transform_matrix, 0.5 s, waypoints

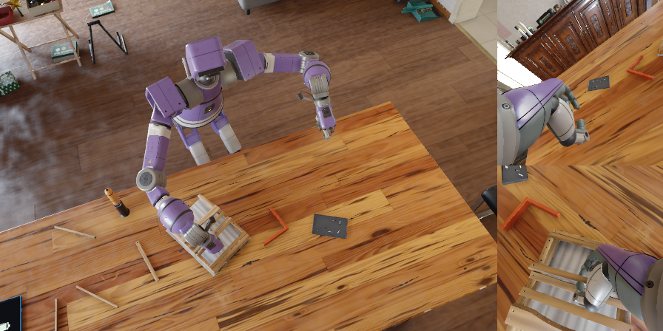R 514 -299 823, -62 25 -74, 78 13 -61, 2, tips 17 34 106, 20 57 107, 6 45 63, -10 43 56. L 482 299 1023, 0 0 -100, -97 26 0, 12, tips 17 -28 106, 18 -67 108, 6 -43 74, -10 -40 66. Base. Camera 1191 -459 2397, -47 26 -84, 57 82 -7
right matrix: 0.058 0.779 -0.625 0.514 0.958 0.132 0.253 -0.299 0.280 -0.613 -0.739 0.823; gripper: 0.002; thumb: 0.017 0.034 0.106; index: 0.020 0.057 0.107; middle: 0.006 0.045 0.063; ring: -0.010 0.043 0.056
left matrix: -0.257 -0.966 0.001 0.482 -0.966 0.257 -0.003 0.299 0.003 -0.002 -1.000 1.023; gripper: 0.012; thumb: 0.017 -0.028 0.106; index: 0.018 -0.067 0.108; middle: 0.006 -0.043 0.074; ring: -0.010 -0.040 0.066
base: 0.000 0.000 0.000

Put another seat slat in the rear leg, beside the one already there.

right matrix: 0.062 0.780 -0.623 0.514 0.959 0.126 0.253 -0.298 0.276 -0.613 -0.741 0.816; gripper: 0.000; thumb: 0.018 0.039 0.104; index: 0.021 0.050 0.103; ring: -0.010 0.042 0.057
left gripper: 0.013; index: 0.017 -0.067 0.108; middle: 0.006 -0.044 0.075
